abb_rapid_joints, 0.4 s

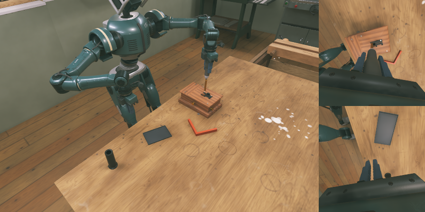R joints 49 73 -51 120 -97 93 -46, 373 -315 199, 1 7 -100, 100 0 1, 9. L joints 91 38 -83 90 -89 97 -67, 507 182 276, 0 -1 -100, 87 -49 0, 35. Torso joints 426. Base. Camera 1065 -764 905, -55 53 -65, 72 70 -5
T_ROB_R: MoveAbsJ [49.1,72.5,-50.6,120.3,-97.1,92.7,-46.3], vmax, fine, tool0;
T_ROB_R: g_MoveTo 8.5;
T_ROB_L: MoveAbsJ [90.8,38.0,-83.5,89.7,-89.2,96.9,-67.3], vmax, fine, tool0;
T_ROB_L: g_MoveTo 35.3;
Set_torso [426.3];
Set_base [0.0,0.0,0.0];

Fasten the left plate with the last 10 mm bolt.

T_ROB_R: MoveAbsJ [50.0,73.1,-50.9,121.0,-99.2,95.5,-46.3], vmax, fine, tool0;
T_ROB_R: g_MoveTo 9.3;
T_ROB_L: MoveAbsJ [90.9,38.0,-83.4,89.7,-89.2,97.0,-67.2], vmax, fine, tool0;
T_ROB_L: g_MoveTo 0.3;
Set_base [0.0,0.1,0.0];
